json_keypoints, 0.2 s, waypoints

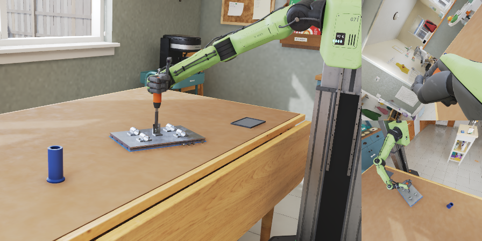R 440 -482 215, 37 93 4, 93 -37 0, 0, tips 35 64 102, 20 38 68, 6 37 67, -10 34 61. Base. Camera 1621 366 466, -80 -54 -25, -57 82 5
{"arm": {"points": [395.9, -593.4, 210.1, 430.9, -478.3, 215.2, 449.5, -485.7, 215.1], "thumb": [35.0, 64.4, 102.1], "index": [20.0, 38.0, 67.7], "middle": [5.5, 37.3, 67.0], "ring": [-9.7, 34.4, 61.1]}, "base": [0.0, 0.0, 0.000]}

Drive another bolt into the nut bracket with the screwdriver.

{"arm": {"points": [395.0, -593.4, 207.6, 431.1, -478.6, 211.9, 449.6, -486.1, 211.7], "thumb": [34.0, 65.1, 102.1], "index": [21.5, 46.9, 56.8], "middle": [6.0, 46.3, 56.9], "ring": [-9.7, 42.4, 54.1]}, "base": [-0.2, 0.0, 0.000]}
